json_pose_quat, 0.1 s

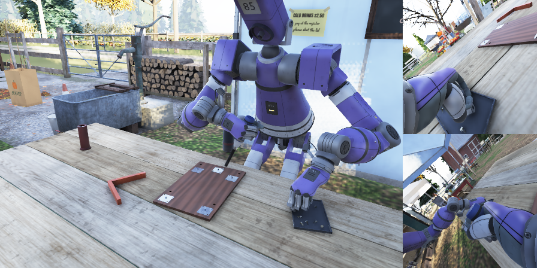R 319 77 170, -69 67 -29, 72 67 -17, 0, tips 35 65 102, 20 38 67, 6 37 67, -9 34 61. L 462 267 -1, 8 -2 -100, -95 29 -9, 0, tips 18 -40 106, 19 -53 108, 7 -45 64, -10 -42 57. Base. Camera 1186 430 498, -77 -54 -35, -58 82 0
{"right": {"position": [0.319, 0.077, 0.170], "rotation": [0.570, -0.369, -0.714, -0.173], "gripper": 0.000, "thumb": [0.035, 0.065, 0.102], "index": [0.020, 0.038, 0.067], "middle": [0.006, 0.037, 0.067], "ring": [-0.009, 0.034, 0.061]}, "left": {"position": [0.462, 0.267, -0.001], "rotation": [0.026, -0.597, 0.801, -0.034], "gripper": 0.000, "thumb": [0.018, -0.040, 0.106], "index": [0.019, -0.053, 0.108], "middle": [0.007, -0.045, 0.064], "ring": [-0.010, -0.042, 0.057]}, "base": [0.000, 0.000, 0.000]}

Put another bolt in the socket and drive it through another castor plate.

{"right": {"position": [0.320, 0.076, 0.171], "rotation": [0.567, -0.370, -0.715, -0.172], "thumb": [0.035, 0.068, 0.100], "index": [0.021, 0.044, 0.057], "middle": [0.005, 0.044, 0.058], "ring": [-0.011, 0.044, 0.053]}, "left": {"position": [0.462, 0.267, -0.005], "rotation": [0.023, -0.597, 0.801, -0.030], "thumb": [0.018, -0.044, 0.104], "index": [0.020, -0.050, 0.106]}}
